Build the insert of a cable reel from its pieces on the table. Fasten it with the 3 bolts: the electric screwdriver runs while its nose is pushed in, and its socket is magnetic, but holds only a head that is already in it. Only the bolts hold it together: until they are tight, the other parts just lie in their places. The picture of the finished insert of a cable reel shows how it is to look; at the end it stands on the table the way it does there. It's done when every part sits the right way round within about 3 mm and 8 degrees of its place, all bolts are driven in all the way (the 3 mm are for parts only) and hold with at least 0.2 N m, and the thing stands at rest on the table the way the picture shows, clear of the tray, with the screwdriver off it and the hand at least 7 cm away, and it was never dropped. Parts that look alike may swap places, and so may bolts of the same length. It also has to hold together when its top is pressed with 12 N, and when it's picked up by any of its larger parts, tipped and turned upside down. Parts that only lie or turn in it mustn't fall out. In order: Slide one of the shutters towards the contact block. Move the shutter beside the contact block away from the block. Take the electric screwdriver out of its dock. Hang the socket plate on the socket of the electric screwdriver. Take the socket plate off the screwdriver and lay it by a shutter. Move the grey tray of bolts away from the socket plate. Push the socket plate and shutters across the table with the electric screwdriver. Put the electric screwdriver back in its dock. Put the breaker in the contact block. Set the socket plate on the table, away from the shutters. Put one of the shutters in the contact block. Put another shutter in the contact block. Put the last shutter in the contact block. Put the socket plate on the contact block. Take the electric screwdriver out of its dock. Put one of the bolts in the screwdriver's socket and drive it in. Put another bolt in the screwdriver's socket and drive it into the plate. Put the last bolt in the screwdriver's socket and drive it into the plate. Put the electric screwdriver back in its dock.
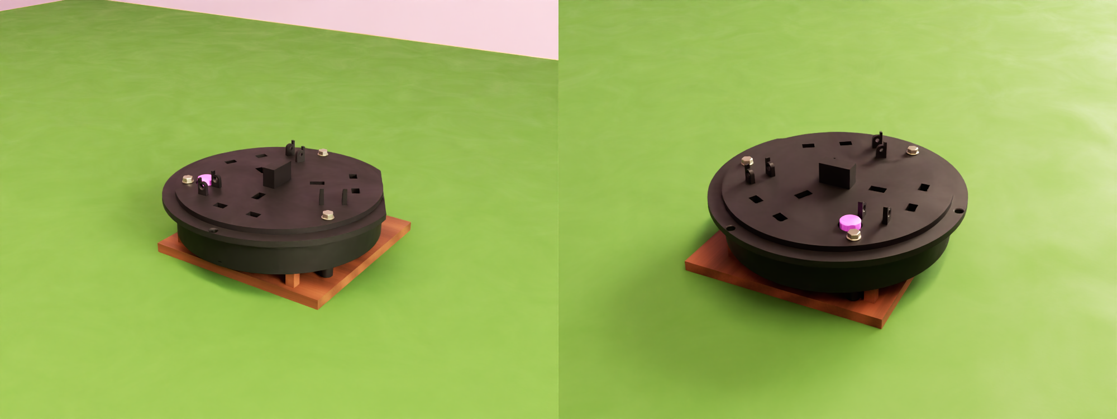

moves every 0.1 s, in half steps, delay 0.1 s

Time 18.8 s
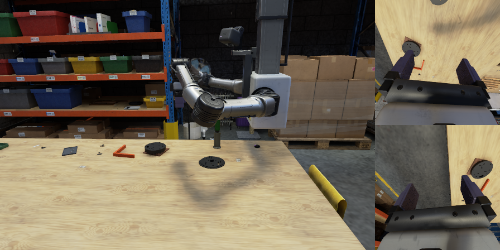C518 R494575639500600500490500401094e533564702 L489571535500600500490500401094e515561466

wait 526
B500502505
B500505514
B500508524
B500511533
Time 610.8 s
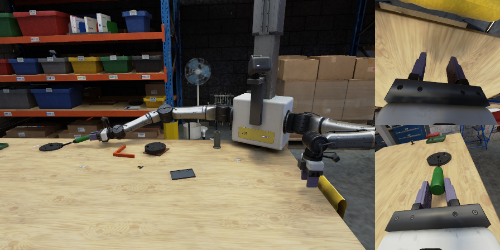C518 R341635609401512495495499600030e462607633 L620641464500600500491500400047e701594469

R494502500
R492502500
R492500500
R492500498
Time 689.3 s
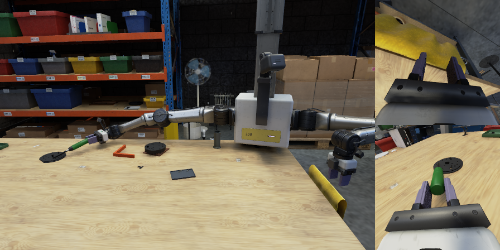C518 R343635590423509437437500577030e457609614 L651641465500600500516500401047e728592491

hold
hold
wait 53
R502498499
R505498497500498500500
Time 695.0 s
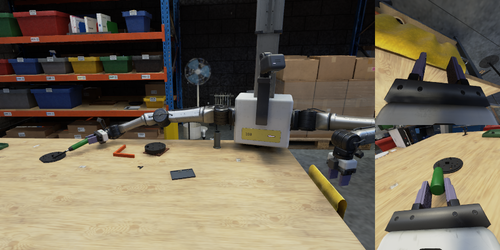C518 R343635590423509437437500578030e457609615 L651641465500600500516500401047e728592491

R508498494500496500500
R510498492498494499500
R513496491498494499500
R514496487499494502500
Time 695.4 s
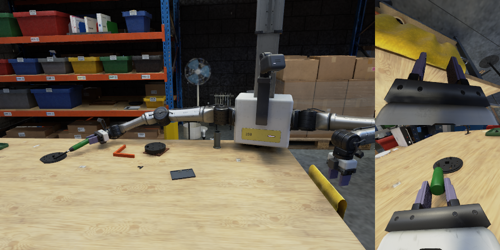C518 R345635589425510435434500575030e458607618 L651641465500600500516500401047e728592491

R516496488499494502500
R518496488500492500500
R520494489500492500500
R520494487500494500500
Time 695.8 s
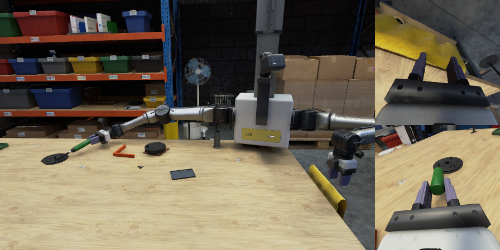C518 R348635586428511431431500572030e460606624 L651641465500600500516500401047e728592491

R520494489500494500500
R519494491498492501500
R517496490498492501500
R518496488500492500500
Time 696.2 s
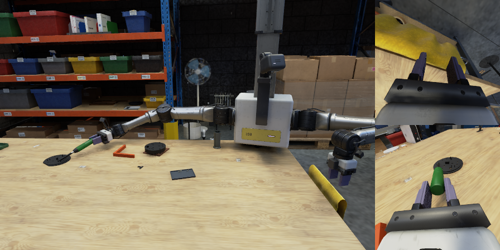C518 R352634584431511428428500569030e461605629 L651641465500600500516500401047e728592491

R520496489500492500500e507490519
R521496491500494500500
R519496491500494500500
R519496491500492500500
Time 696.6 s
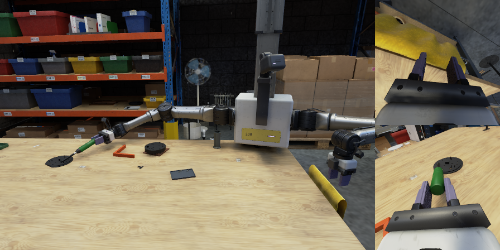C518 R357633582435512425425500566030e463604633 L651641465500600500516500401047e728592491

R519496491500492500500
R519496491500494500500
R517498492500494500500
R514498495e504490507
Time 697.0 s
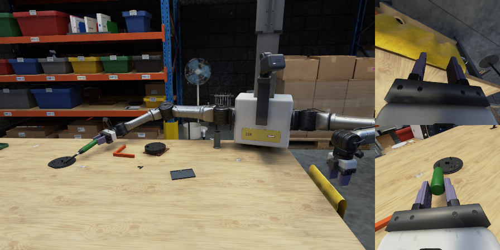C518 R361633580438513423422499562030e464603636 L651641465500600500516500401047e728592491

R509498496498496499500
hold
R501500498
hold
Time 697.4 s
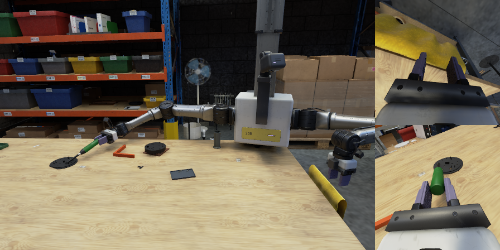C518 R362633579439513422421500561030e465602637 L651641465500600500516500401047e728591491

hold
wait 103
R502498499
R505498495500498500500
R508498494
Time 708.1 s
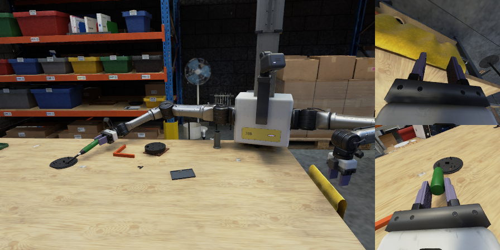C518 R362633579439513422421500561030e465602637 L651641465500600500516500401047e728591491

R512498493500496500500e501488504
R517498492500494500500
R519496491500494500500
R522496489500494500500
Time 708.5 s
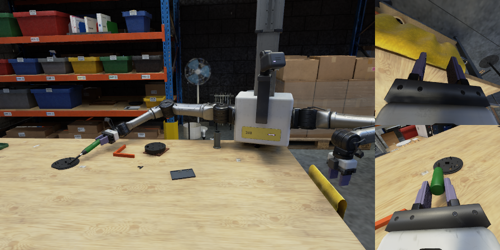C518 R365633577442514420419500559030e466600639 L651641465500600500516500401047e728590491

R523494492500494500500e508486515
R525496492500494500500 Le500506500
R523496492498494499500e507486512
R523498492498494499500 Le500508500
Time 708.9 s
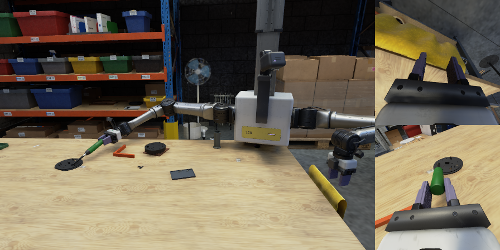C518 R371632575445515418417500556030e467598642 L651641465500600500516500401047e728591491

R523496490499494502500e506482508
R525500490500494500500 Le499508502
R525494492500492500500e508486510
R525500492500492500500 Le500506500
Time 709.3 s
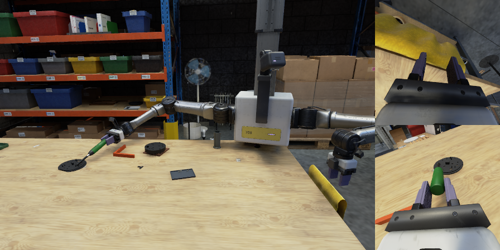C518 R376632574449516416415500552030e469596644 L651641465500600501516500401047e728591491

R523496492500494500500
R521500491500494500500e507490506
R522496494500494500500
R524498494500494500500
